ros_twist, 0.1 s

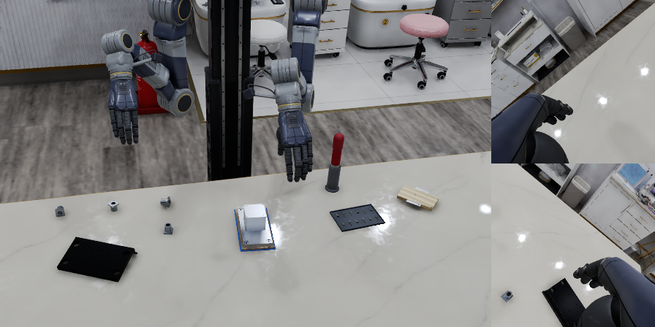R 303 -357 330, 0 1 -100, 100 0 0, 96, tips 15 -12 123, 21 106 124, 4 106 125, -13 107 122, -28 104 102. L 540 25 324, -1 0 -100, -100 0 1, 96, tips 15 12 123, 21 -106 124, 4 -106 125, -13 -107 122, -28 -104 102. Base. Camera 1684 -343 1149, -80 18 -57, 21 98 2

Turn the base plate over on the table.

right_twist: {linear: {x: -0.007, y: 0.011, z: 0.006}, angular: {x: 0.00, y: 0.00, z: 0.00}}
right_gripper: {position: 0.096}
right_thumb: {thumb_x: 0.000, thumb_y: 0.000, thumb_z: 0.000}
right_index: {index_x: 0.000, index_y: 0.000, index_z: 0.000}
right_middle: {middle_x: 0.000, middle_y: 0.000, middle_z: 0.000}
right_ring: {ring_x: 0.000, ring_y: 0.000, ring_z: 0.000}
right_little: {little_x: 0.000, little_y: 0.000, little_z: 0.000}
left_twist: {linear: {x: -0.007, y: 0.011, z: 0.003}, angular: {x: 0.00, y: 0.00, z: 0.00}}
left_gripper: {position: 0.096}
left_thumb: {thumb_x: 0.000, thumb_y: 0.000, thumb_z: 0.000}
left_index: {index_x: 0.000, index_y: 0.000, index_z: 0.000}
left_middle: {middle_x: 0.000, middle_y: 0.000, middle_z: 0.000}
left_ring: {ring_x: 0.000, ring_y: 0.000, ring_z: 0.000}
left_little: {little_x: 0.000, little_y: 0.000, little_z: 0.000}
cmd_vel: {linear: {x: 0.011, y: -0.014}, angular: {z: -0.04}}
